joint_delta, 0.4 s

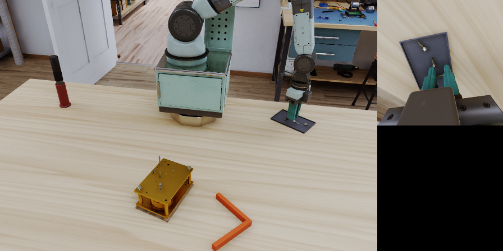R joints -94 53 -4 114 14 14 21, 0 389 42, 0 -1 -100, 84 -54 1, 18. Camera 1126 196 719, -81 -16 -56, -19 98 0

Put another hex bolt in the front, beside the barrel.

R501522516487494482489500
